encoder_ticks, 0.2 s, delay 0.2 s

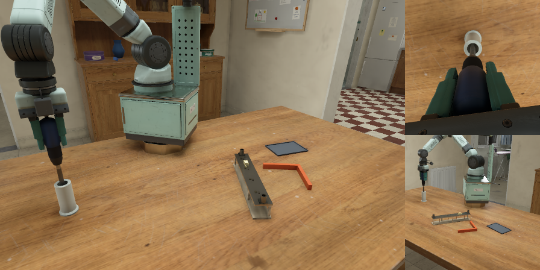R joints 40 42 44 108 -40 46 -20, 461 -92 210, 1 0 -100, -72 69 -1, 36. Camera 911 387 472, -89 -21 -40, -24 97 2
2505,2523,2549,3280,1589,2574,1817,36

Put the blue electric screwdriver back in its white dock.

2492,2557,2532,3287,1545,2545,1853,1
